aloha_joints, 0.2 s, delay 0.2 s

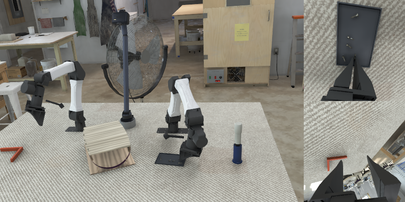R joints -21 -14 106 56 86 36, 351 -375 186, 51 -13 -85, 74 58 35, 69. L joints -24 27 98 61 82 54, 380 377 16, -4 -18 -98, -98 19 0, 6. Camera 1657 535 852, -91 -20 -37, -18 98 -8
[-0.420, 0.469, 1.712, 1.067, 1.422, 0.947, 0.08, -0.372, -0.247, 1.856, 0.983, 1.509, 0.628, 0.92]

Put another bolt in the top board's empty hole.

[-0.420, 0.470, 1.712, 1.067, 1.423, 0.947, 0.04, -0.372, -0.247, 1.856, 0.983, 1.509, 0.628, 0.92]
